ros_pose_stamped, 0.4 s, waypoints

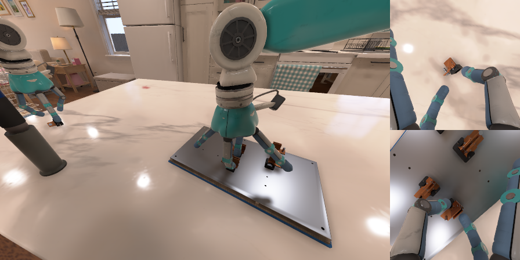R 375 -62 43, -6 -17 -98, -90 44 -2, 22, tips 0 -18 123, 94 0 111, 0 18 123, -95 0 109. L 528 533 61, 9 12 -99, 84 -55 0, 32, tips 0 22 124, 96 0 108, 0 -23 123, -96 0 109. Base. Camera 166 7 253, 83 7 -56, 8 -100 0
right_pose: {position: {x: 0.3748, y: -0.0625, z: 0.0429}, orientation: {x: 0.524, y: -0.847, z: 0.056, w: 0.067}}
right_gripper: {position: 0.0221}
right_thumb: {thumb_x: 0.0000, thumb_y: -0.0176, thumb_z: 0.1231}
right_index: {index_x: 0.0938, index_y: 0.0000, index_z: 0.1107}
right_middle: {middle_x: 0.0000, middle_y: 0.0179, middle_z: 0.1235}
right_ring: {ring_x: -0.0952, ring_y: 0.0000, ring_z: 0.1095}
left_pose: {position: {x: 0.5283, y: 0.5327, z: 0.0607}, orientation: {x: -0.878, y: -0.473, z: -0.067, w: 0.035}}
left_gripper: {position: 0.0320}
left_thumb: {thumb_x: 0.0000, thumb_y: 0.0224, thumb_z: 0.1236}
left_index: {index_x: 0.0962, index_y: 0.0000, index_z: 0.1083}
left_middle: {middle_x: 0.0000, middle_y: -0.0229, middle_z: 0.1233}
left_ring: {ring_x: -0.0959, ring_y: 0.0000, ring_z: 0.1087}
base: {forward: 0.0000, left: 0.0000, turn_left: 0.000}

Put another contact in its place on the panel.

right_pose: {position: {x: 0.3745, y: -0.0625, z: 0.0451}, orientation: {x: 0.524, y: -0.847, z: 0.056, w: 0.067}}
right_gripper: {position: 0.0225}
right_thumb: {thumb_x: 0.0000, thumb_y: -0.0177, thumb_z: 0.1231}
right_index: {index_x: 0.0968, index_y: 0.0000, index_z: 0.1088}
right_middle: {middle_x: 0.0000, middle_y: 0.0180, middle_z: 0.1235}
right_ring: {ring_x: -0.0973, ring_y: 0.0000, ring_z: 0.1072}
left_thumb: {thumb_x: 0.0000, thumb_y: 0.0225, thumb_z: 0.1235}
left_middle: {middle_x: 0.0000, middle_y: -0.0230, middle_z: 0.1233}
left_ring: {ring_x: -0.0957, ring_y: 0.0000, ring_z: 0.1088}
